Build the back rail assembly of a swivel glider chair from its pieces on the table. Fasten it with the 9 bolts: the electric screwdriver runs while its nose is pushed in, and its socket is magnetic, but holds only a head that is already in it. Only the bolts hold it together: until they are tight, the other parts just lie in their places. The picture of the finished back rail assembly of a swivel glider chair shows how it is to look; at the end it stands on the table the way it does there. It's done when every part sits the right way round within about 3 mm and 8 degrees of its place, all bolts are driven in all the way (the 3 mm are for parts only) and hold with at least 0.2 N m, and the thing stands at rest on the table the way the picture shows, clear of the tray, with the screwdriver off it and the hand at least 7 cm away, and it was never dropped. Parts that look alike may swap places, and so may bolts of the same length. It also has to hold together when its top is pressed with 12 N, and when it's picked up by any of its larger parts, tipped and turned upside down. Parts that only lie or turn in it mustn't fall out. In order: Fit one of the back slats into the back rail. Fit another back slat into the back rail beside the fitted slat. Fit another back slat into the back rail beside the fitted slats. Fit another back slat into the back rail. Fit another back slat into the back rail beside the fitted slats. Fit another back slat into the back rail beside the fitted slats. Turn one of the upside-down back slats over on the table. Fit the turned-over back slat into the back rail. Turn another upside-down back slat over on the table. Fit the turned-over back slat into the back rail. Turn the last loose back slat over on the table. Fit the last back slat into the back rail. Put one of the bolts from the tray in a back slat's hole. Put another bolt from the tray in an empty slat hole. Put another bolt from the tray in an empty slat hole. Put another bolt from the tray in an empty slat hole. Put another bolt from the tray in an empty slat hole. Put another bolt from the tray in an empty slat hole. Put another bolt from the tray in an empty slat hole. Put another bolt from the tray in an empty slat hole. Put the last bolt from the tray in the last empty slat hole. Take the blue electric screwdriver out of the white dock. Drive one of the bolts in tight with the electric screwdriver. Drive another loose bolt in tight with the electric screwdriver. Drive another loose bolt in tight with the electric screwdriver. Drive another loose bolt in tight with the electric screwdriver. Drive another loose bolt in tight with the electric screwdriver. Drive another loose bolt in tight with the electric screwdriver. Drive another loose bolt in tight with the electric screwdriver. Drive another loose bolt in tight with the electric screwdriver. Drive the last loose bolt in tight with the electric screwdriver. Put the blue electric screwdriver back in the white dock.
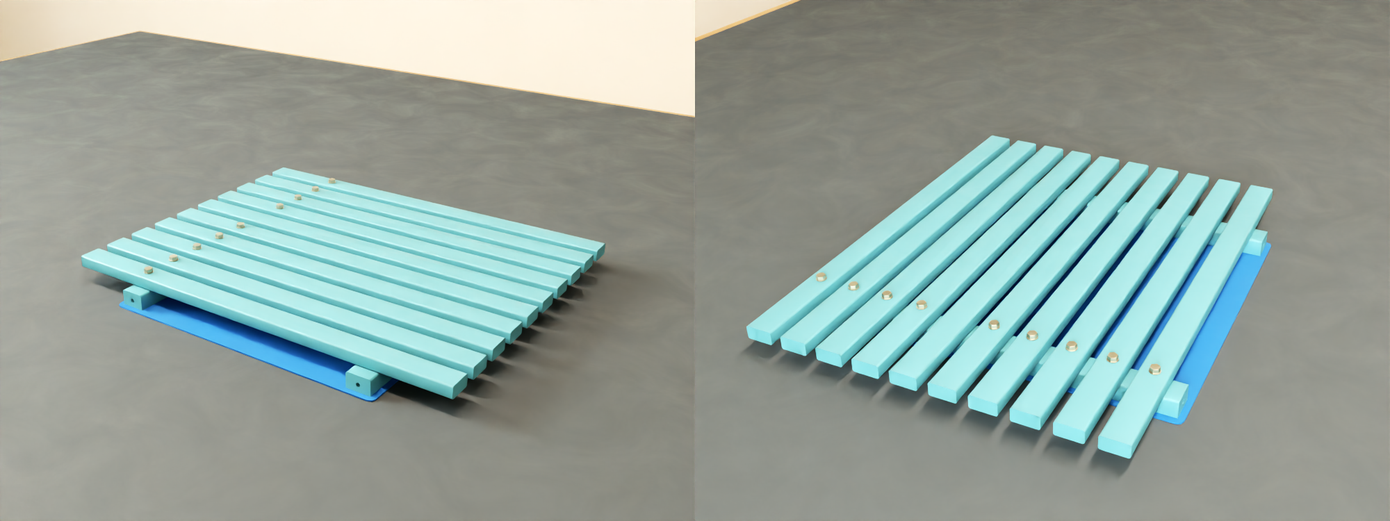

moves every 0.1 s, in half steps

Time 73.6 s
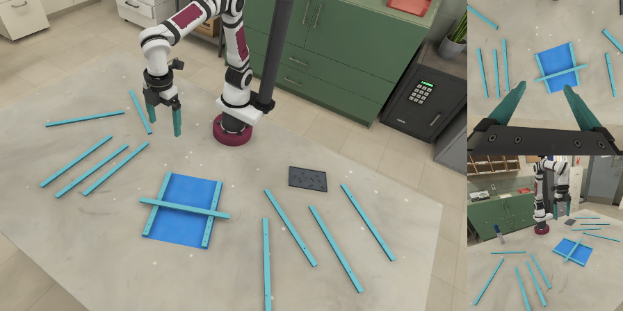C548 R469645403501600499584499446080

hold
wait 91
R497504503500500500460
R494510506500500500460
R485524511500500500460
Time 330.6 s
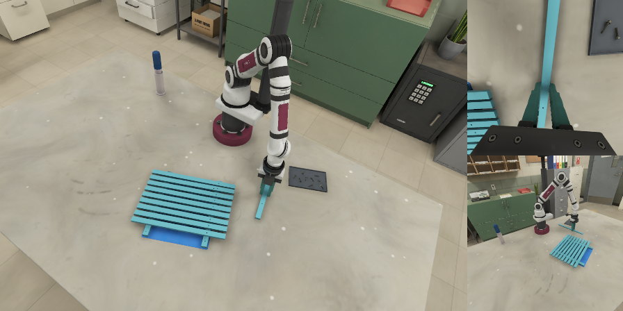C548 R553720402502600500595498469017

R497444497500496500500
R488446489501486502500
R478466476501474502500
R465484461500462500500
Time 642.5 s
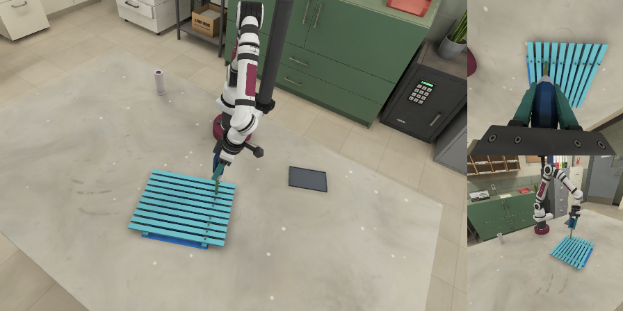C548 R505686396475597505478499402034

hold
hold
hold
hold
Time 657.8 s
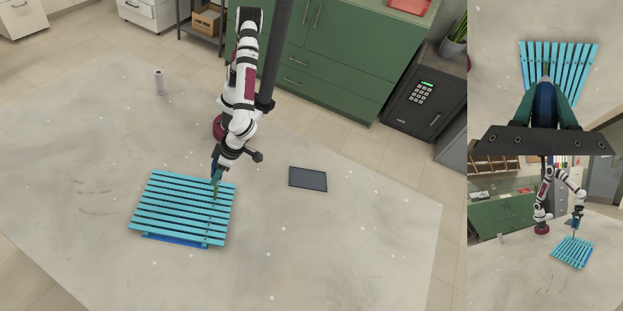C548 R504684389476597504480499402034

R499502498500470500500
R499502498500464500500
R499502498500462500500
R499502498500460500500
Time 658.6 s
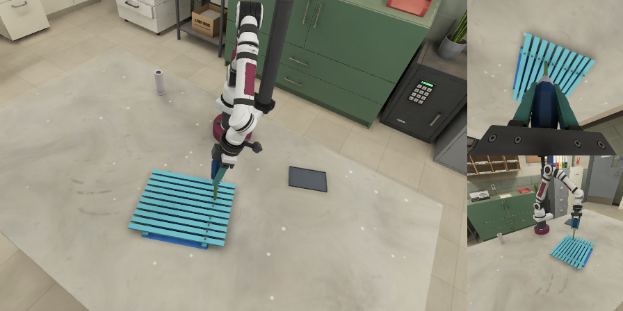C548 R504684389476597498507499400034

R501502502500538500500
R501502502498540501500
R501502502498540501500
R501502502500540500500
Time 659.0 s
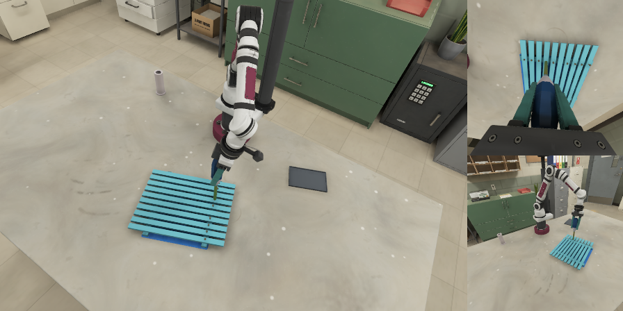C548 R504684389475597505478499402034

R501502504500540500500
R501502504500540500500
R501500502498538501500
R501498502500538500500
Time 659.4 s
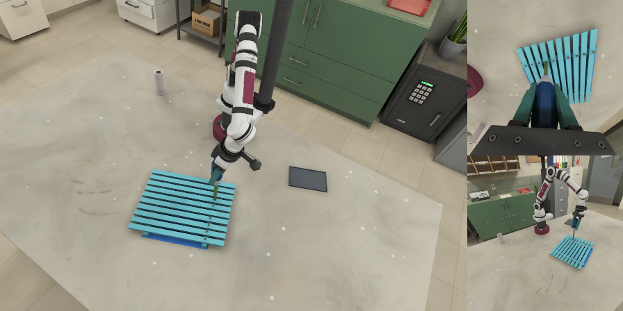C548 R504685390478597511451499413034

R501498502500536500500
R500498500500510500500
R499498498500478500500
R499498498500464500500
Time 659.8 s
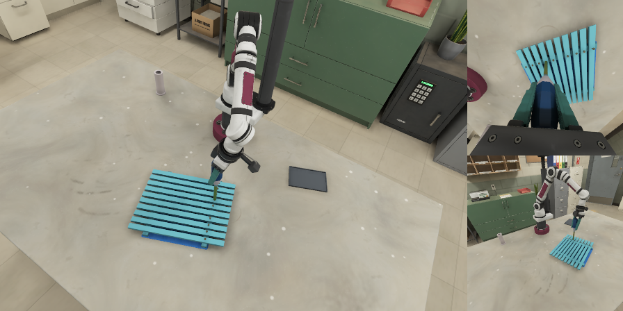C548 R504685390478597511451499413034

R499500498500462500500
R499498498500462500500
R499498498500462500500
R499498498502476499500
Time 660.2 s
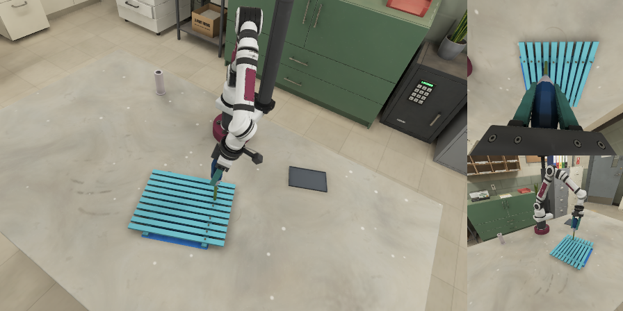C548 R504685390476597505477499403034

hold
R500500500500500500500
hold
hold
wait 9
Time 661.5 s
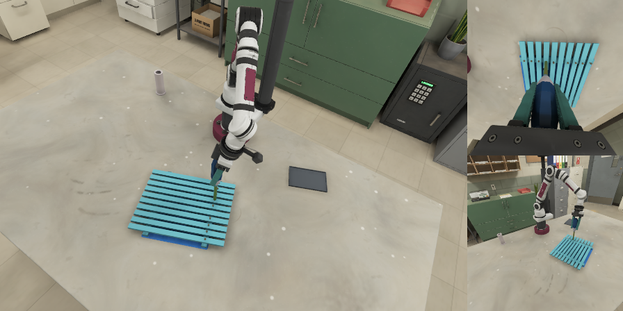C548 R504685390476597505478499403034

hold
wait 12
R499498498
hold
R500500500
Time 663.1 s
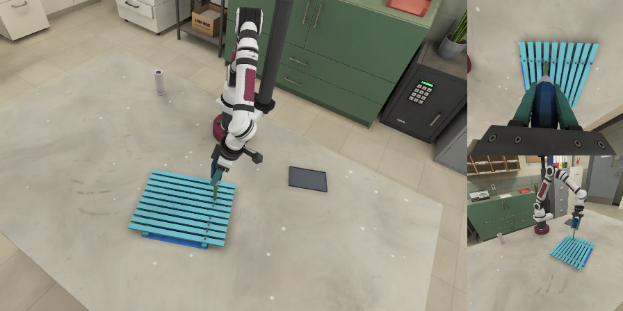C548 R504685389476597505477500403034

R501500502
R501500504
hold
R500502500
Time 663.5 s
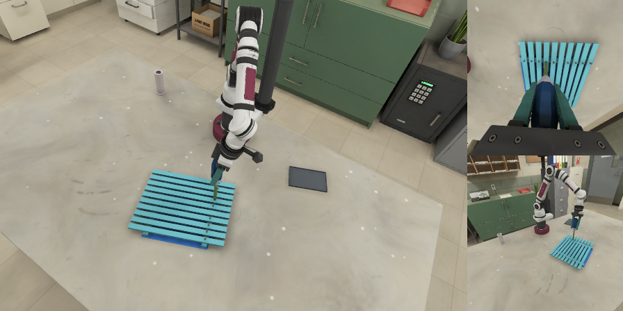C548 R504685390475597504478499403034

R499504498
hold
R500506500
hold
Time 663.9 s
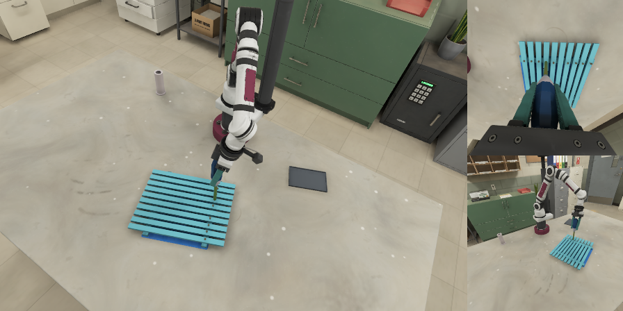C548 R504685390476597505478499403034

R500506500
hold
hold
R501506502
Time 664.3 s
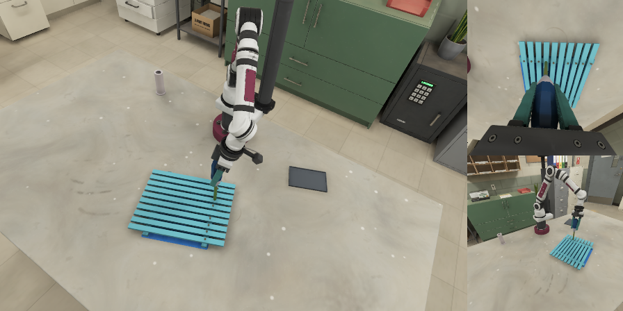C548 R504686390476597505478499403034

hold
hold
R500504500
hold
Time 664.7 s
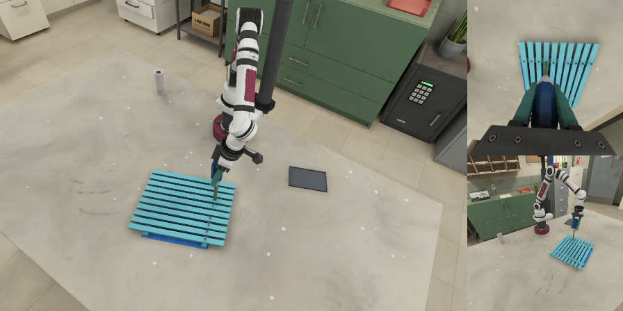C548 R504686390475597505478499403034

hold
hold
hold
hold
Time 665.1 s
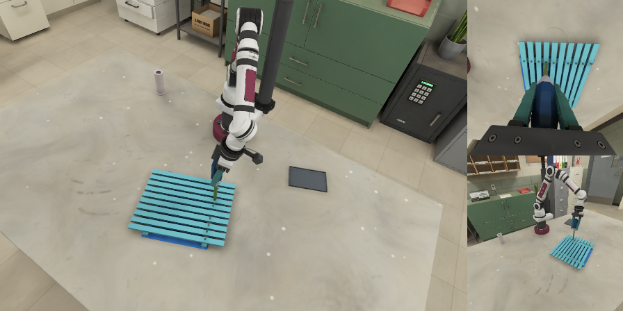C548 R504686390475597505478499403034

hold
hold
hold
hold
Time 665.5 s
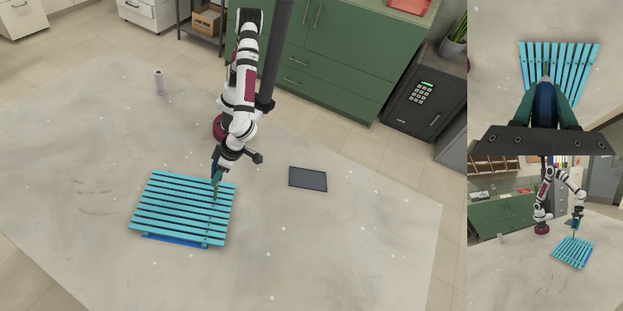C548 R504686390475597505477499403034

hold
hold
hold
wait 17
R500506500
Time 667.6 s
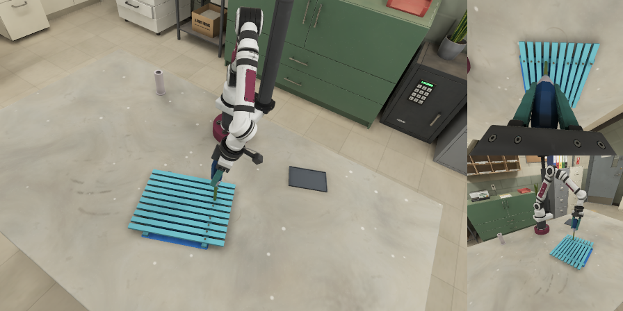C548 R504686390475597505477499403034

R498508501
hold
hold
hold
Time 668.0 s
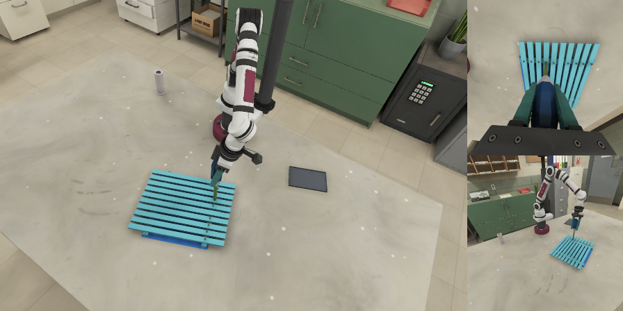C548 R504686390476597505477499403034

hold
R500506500
hold
R500506500
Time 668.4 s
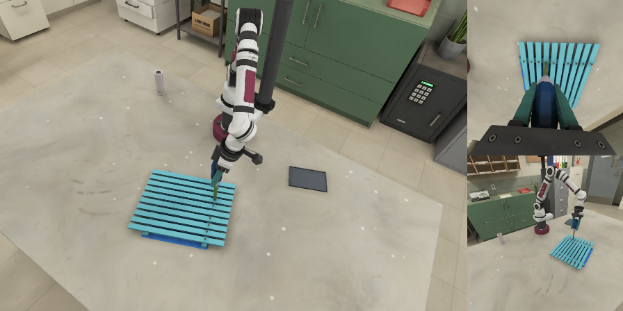C548 R504686390476597505477499403034

hold
hold
R501506502
hold
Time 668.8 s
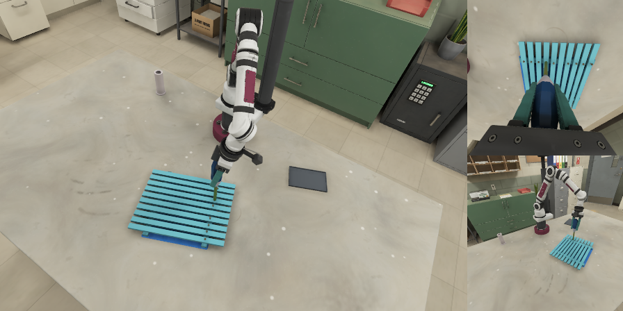C548 R504686390475597505477499403034

R500506500
hold
hold
hold
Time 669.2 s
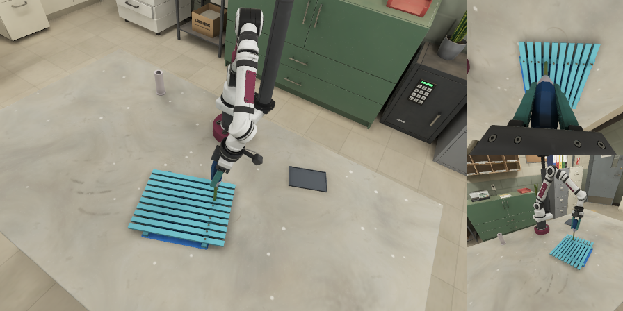C548 R504687390475597505477499403034

hold
hold
R499506503
hold
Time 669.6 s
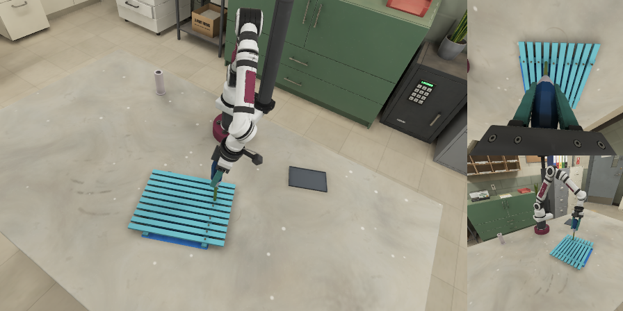C548 R504687390476597505478499403034

R500506500
hold
hold
hold
